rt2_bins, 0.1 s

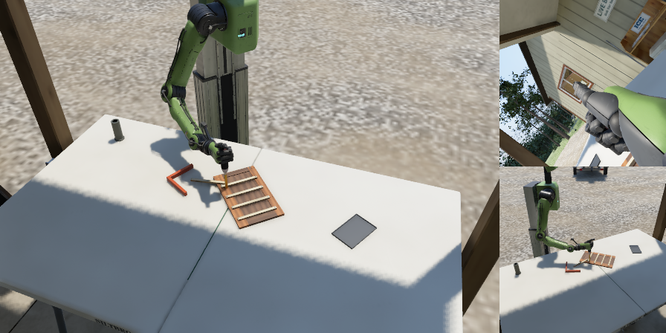R 514 -278 205, 66 74 13, 73 -67 12, 0, tips 65 95 80, 23 35 61, 5 31 57, -11 30 55. Base. Camera 1587 -925 1197, -64 41 -65, 55 84 -1

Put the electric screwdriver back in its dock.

0 128 128 128 128 128 128 255 128 128 128 128 128 128 128 128 128 128 128 128 128 128 128
